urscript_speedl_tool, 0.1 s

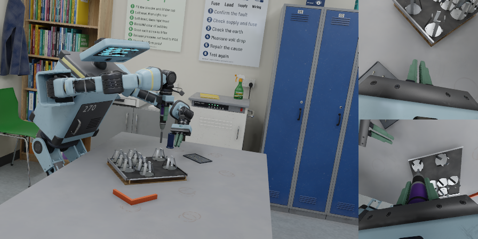R -39 394 1979, 1 100 0, 44 0 -90, 33. L 50 568 2122, -16 74 -65, -93 10 35, 7. Base. Camera 649, 2 20 98, 99 -11 0

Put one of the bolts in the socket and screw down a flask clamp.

speedl(in_tool([0.000, 0.000, 0.000, 0.00, 0.00, 0.00]), a=5) # right
rq_move(255) # right
speedl(in_tool([-0.105, -0.198, 0.018, -0.15, -0.98, 0.17]), a=5) # left
rq_move(235) # left
set_base([0.000, 0.000, 0.00])
